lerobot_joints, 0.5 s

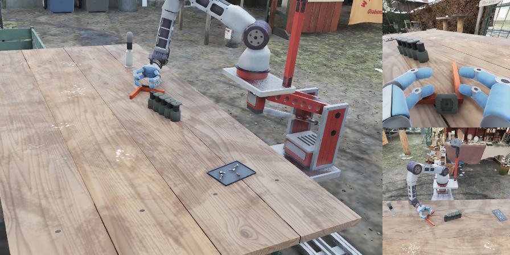R joints 43 60 110 85 76 -79, 814 -150 808, 63 73 -26, 76 -65 0, 46, tips 18 -31 131, 18 31 131, -18 31 131, -18 -31 131. Torso joints 380. Base. Camera 1541 1688 1544, -43 -79 -44, -89 45 7
{"j1.pos": 42.6, "j2.pos": 60.1, "j3.pos": 109.8, "j4.pos": 85.3, "j5.pos": 75.5, "j6.pos": -79.5, "grip.pos": 36, "thumb_x.pos": 18.4, "thumb_y.pos": -31.1, "thumb_z.pos": 130.9, "index_x.pos": 18.4, "index_y.pos": 30.7, "index_z.pos": 130.5, "middle_x.pos": -18.4, "middle_y.pos": 31.1, "middle_z.pos": 130.8, "ring_x.pos": -18.4, "ring_y.pos": -31.2, "ring_z.pos": 130.8, "t1.pos": 380.0, "forward.pos": 0.0, "left.pos": 0.0, "turn_left.pos": 0.0}

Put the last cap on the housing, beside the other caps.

{"j1.pos": 41.6, "j2.pos": 60.1, "j3.pos": 109.9, "j4.pos": 86.3, "j5.pos": 75.4, "j6.pos": -79.6, "grip.pos": 13, "thumb_x.pos": 18.4, "thumb_y.pos": -15.7, "thumb_z.pos": 130.9, "index_x.pos": 18.4, "index_y.pos": 17.9, "index_z.pos": 130.6, "middle_x.pos": -18.4, "middle_y.pos": 17.8, "middle_z.pos": 130.8, "ring_x.pos": -18.4, "ring_y.pos": -17.7, "ring_z.pos": 130.9, "t1.pos": 380.0, "forward.pos": 0.0, "left.pos": -0.2, "turn_left.pos": 0.0}
